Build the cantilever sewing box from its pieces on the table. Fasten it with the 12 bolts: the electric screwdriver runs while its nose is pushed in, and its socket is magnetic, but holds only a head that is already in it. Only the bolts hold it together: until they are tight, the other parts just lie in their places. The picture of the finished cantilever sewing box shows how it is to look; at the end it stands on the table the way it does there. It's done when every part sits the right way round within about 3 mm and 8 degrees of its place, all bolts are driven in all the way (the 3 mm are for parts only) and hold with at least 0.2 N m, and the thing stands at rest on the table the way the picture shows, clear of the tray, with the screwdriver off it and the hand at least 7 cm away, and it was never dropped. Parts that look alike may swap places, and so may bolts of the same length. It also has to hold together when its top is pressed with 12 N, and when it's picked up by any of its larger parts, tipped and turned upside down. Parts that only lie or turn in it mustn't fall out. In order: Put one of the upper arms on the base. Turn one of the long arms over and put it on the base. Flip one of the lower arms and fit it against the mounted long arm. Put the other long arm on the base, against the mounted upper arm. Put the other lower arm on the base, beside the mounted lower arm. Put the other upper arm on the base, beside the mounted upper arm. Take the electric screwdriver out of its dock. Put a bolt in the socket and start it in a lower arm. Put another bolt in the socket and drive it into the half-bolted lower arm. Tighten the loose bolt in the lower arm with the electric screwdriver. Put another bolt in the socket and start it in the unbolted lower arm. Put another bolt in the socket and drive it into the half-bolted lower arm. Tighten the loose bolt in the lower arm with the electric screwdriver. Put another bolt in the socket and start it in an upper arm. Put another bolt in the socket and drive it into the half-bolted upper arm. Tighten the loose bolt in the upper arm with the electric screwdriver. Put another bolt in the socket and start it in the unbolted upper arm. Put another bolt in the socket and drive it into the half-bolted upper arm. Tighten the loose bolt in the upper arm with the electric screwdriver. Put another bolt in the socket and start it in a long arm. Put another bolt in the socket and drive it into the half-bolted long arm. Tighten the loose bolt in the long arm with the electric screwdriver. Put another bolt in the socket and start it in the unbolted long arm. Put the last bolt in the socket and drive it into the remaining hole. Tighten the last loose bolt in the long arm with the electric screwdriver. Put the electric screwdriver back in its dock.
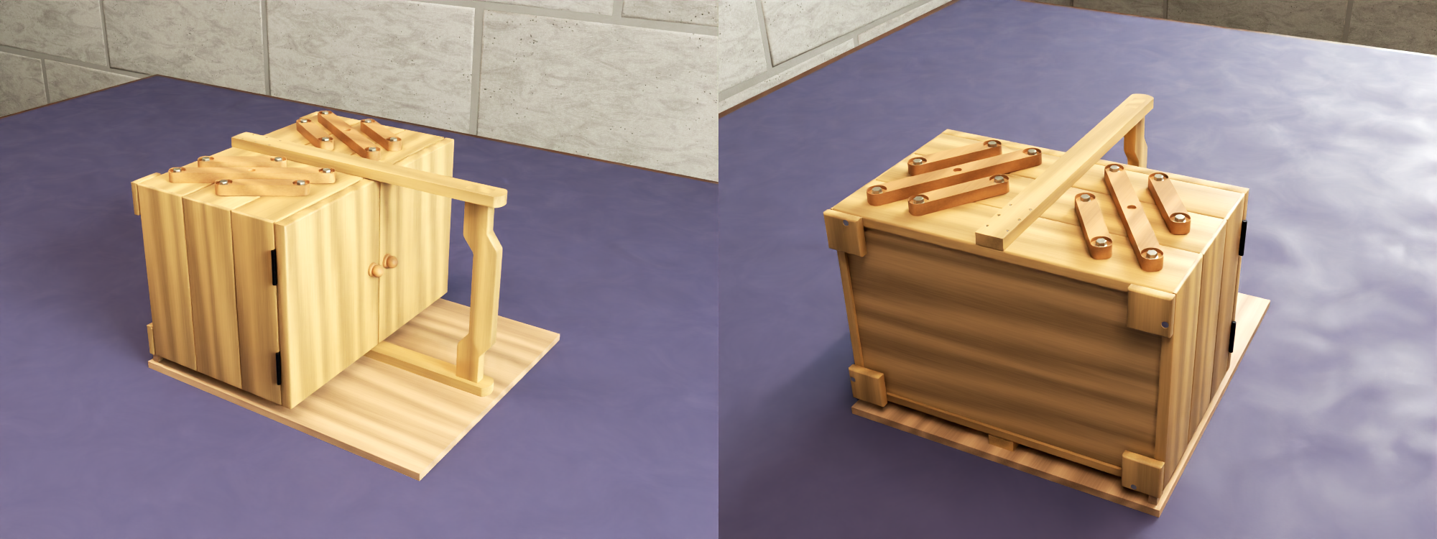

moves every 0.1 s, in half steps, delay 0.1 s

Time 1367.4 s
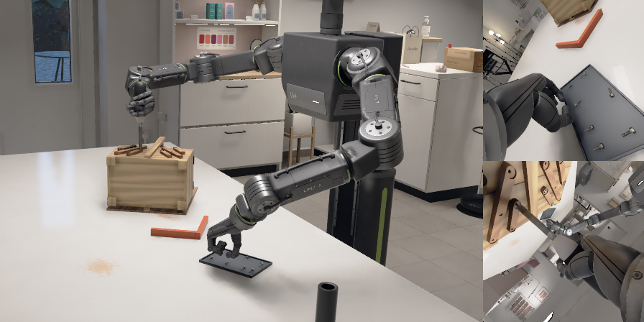C515 R423587686460518410591519463000t514541601i519546604m504529598r489539603l477539590e469567789 L494653588499600499587500451002t515472590i515449591m506464562r491466556l482468550e580581590

R501500501
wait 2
Ri499485493
hold
Ri498487494m500499499l501498499
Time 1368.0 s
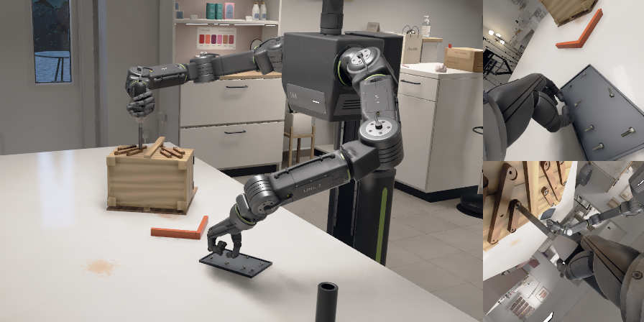C515 R423587686460519410591519463000t514541601i520546604m504529598r489539603l477540590e469567788 L494653588499600499587500451002t515472590i515449591m506464562r491466556l482468550e580581590

Ri496491496
Rl501498499
Ri497488495
Rl501499500
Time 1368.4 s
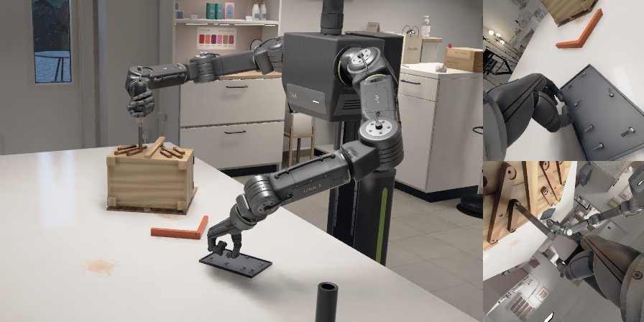C515 R423587686460519410591519463000t514541601i519546604m504529597r489539603l477539590e469567788 L494653588499600499587500451002t515472590i515449591m506464562r491466556l482468550e580581590

Ri498486494
hold
hold
R501498501l502498499
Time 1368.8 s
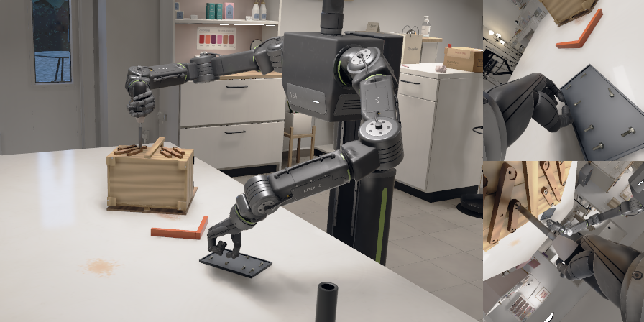C515 R423587686460519410591519463000t514541601i520546604m504529597r489539603l477539590e469567788 L494653588499600499587500451002t515472590i515449591m506464562r491466556l482468550e580581590

R503496503
R503494503
R504494504
R505494506
R505496506m500499500
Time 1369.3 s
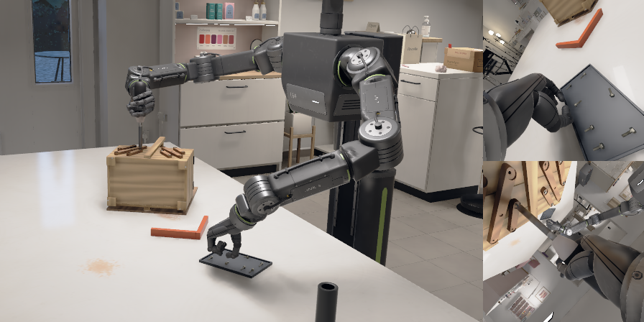C515 R423587687460519410591519463000t514541601i520546604m504529597r489539603l478539590e470567789 L494653588499600499587500451002t515472590i515449591m506464562r491466556l482468550e580581590

hold
R503500503
hold
R503502500
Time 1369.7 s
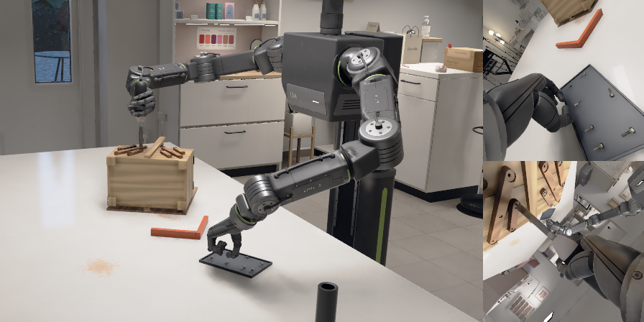C515 R424587687460518410591519463000t514541601i520546604m504529598r489539603l478539590e470567789 L494653588499600499587500451002t515472590i515449591m506464562r491466556l482468550e580581590

hold
hold
hold
hold
hold
